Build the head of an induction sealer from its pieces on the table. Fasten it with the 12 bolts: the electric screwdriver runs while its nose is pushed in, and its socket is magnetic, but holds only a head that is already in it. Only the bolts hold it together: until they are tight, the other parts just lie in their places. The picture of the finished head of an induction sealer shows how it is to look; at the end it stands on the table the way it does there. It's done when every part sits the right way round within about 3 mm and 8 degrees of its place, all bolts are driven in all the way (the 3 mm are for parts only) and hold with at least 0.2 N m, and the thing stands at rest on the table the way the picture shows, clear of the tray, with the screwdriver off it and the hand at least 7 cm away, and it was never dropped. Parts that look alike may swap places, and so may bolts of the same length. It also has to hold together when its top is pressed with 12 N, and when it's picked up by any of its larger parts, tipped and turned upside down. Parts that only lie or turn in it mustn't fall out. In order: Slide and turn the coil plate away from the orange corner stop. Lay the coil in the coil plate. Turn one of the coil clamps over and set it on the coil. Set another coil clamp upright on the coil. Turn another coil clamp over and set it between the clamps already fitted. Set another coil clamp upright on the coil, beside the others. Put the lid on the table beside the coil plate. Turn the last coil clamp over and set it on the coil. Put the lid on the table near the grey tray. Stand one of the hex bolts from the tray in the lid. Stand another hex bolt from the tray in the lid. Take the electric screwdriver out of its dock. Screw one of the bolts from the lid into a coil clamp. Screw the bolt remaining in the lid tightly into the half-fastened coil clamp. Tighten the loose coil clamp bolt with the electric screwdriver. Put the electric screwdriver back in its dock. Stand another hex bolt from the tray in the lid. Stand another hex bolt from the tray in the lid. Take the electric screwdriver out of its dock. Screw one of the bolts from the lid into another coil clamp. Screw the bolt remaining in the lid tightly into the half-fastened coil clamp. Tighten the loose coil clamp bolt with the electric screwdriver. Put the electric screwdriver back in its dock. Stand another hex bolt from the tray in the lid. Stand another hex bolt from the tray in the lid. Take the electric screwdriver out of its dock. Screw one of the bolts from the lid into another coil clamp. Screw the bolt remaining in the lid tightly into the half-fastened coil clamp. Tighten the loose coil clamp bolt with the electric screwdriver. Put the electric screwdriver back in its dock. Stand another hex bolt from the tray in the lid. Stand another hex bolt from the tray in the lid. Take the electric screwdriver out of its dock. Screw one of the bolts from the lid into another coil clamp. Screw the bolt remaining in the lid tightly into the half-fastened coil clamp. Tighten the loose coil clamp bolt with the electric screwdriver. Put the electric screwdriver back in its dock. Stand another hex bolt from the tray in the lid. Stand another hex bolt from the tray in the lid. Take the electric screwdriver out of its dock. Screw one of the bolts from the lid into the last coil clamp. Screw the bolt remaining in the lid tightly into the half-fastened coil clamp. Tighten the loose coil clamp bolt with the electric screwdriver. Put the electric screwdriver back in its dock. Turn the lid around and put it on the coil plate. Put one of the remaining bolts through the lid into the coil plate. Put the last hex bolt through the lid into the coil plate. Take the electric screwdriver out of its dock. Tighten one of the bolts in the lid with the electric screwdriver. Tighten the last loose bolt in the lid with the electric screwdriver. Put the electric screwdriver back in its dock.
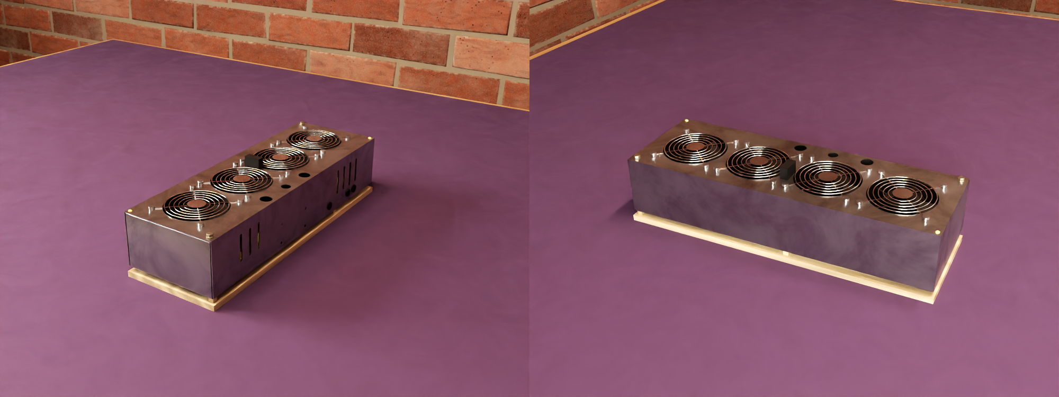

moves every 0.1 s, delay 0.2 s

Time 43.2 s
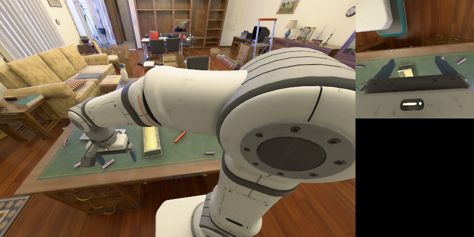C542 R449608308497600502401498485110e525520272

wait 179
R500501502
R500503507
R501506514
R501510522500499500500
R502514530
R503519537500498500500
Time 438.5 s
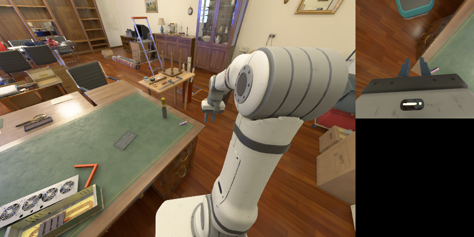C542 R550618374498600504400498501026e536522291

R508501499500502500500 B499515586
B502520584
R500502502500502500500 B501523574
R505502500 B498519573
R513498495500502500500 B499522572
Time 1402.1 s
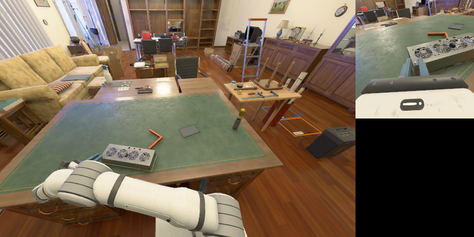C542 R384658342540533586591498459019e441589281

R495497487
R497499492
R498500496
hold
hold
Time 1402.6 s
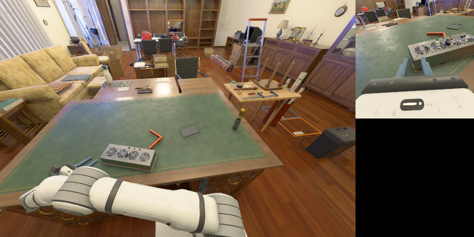C542 R381656335539533586591498459040e440590277

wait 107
R501498500
R502496501500501501500
R508493505500503503500
R515491509499505506500
R524491514499509511500
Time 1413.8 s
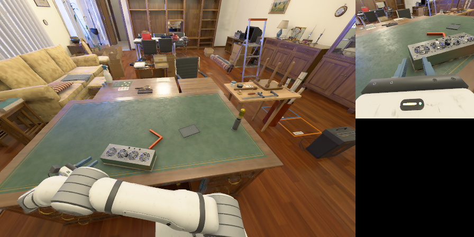C542 R381655335540533586591498458040e440589277

R532492519500513515483
R539495522501516518500
R543498523501519520500
R544501523502522521500
R542503524503523521500
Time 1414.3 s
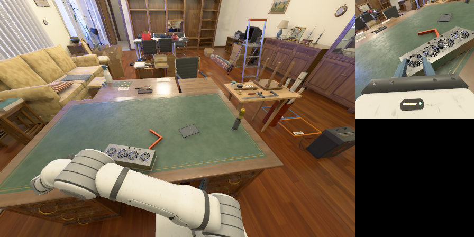C542 R398650346548544576577521439033e449573286

R542504523504523520500
R542504521504524519500
R541504519505525519500
R539503519506525518500
R537503519506526517500
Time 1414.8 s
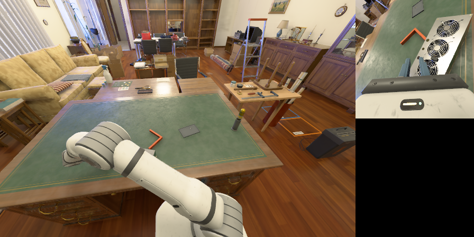C542 R420651358556559558537545419023e457564296

R536504518506526516500
R536504518507526515500
R536504519508527514500
R535505519508527514500
R534505518508527513500
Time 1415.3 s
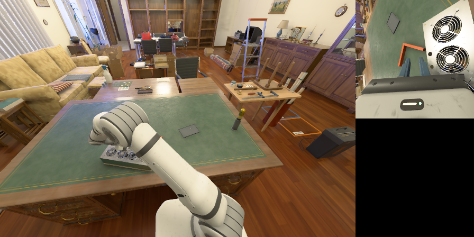C542 R444653369559573536474559424023e470556310

R534503517509527512500
R533504516509528511500
R532504516508528511500
R531503517508528511500
R531503517509528510500
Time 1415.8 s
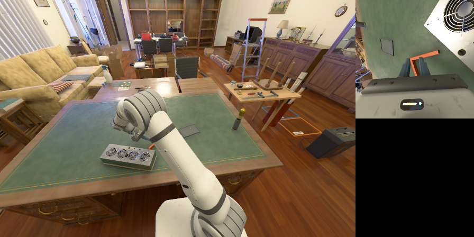C542 R464655378555582518428557460023e482552320

R530503517509528509500
R529503517509528508500
R529503516509529508500
R528504516509529508500
R528504518509529507500
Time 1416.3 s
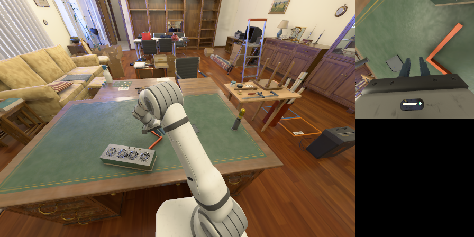C542 R481657386545589505411545513023e495550327

R528505518509529507500
R528507518508529507500
R529507518508529506500
R528508520508529506500
R528507519508530506500
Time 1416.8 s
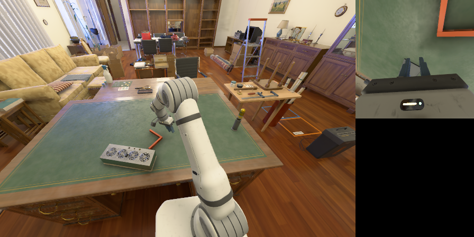C542 R494660394534594498426529560023e504550333

R528507519508530505500
R528507519507529505500
R528508519507529505500
R529508519507530505500
R529509519507530505500
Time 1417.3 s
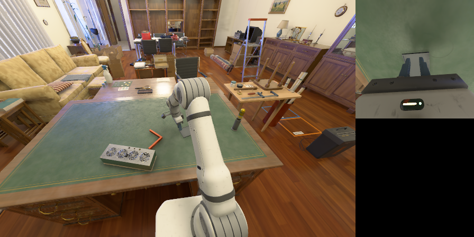C542 R508665404522597495468512594023e515553340

R527509518506527504500
R524508514505523504500
R517505511504518503500
R512503507503512502500
R507502504502506501500
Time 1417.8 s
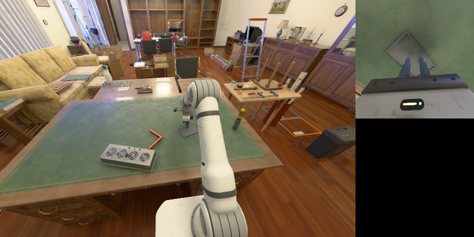C542 R522670414510599497523500597023e527557345

R503501501501502500500
hold
hold
hold
hold
